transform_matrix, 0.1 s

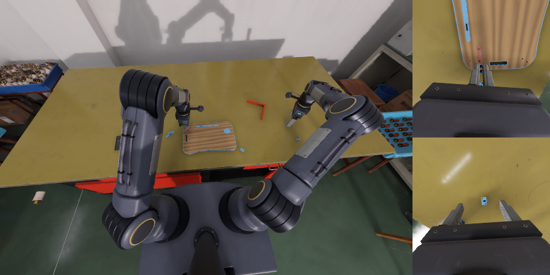R 514 -560 60, 0 0 -100, 84 -55 0, 85. L 514 64 63, 0 0 -100, -99 13 0, 7. Base. Camera 41 -8 717, 51 -4 -86, -9 -100 0
right matrix: 0.550 0.835 0.002 0.514 0.835 -0.550 0.003 -0.560 0.003 0.000 -1.000 0.060; gripper: 0.085
left matrix: -0.130 -0.992 -0.004 0.514 -0.992 0.130 0.000 0.064 0.000 0.004 -1.000 0.063; gripper: 0.007
base: 0.000 0.000 0.000

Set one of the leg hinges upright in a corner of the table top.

left matrix: -0.130 -0.992 -0.004 0.521 -0.992 0.130 0.000 0.064 0.000 0.004 -1.000 0.055; gripper: 0.005
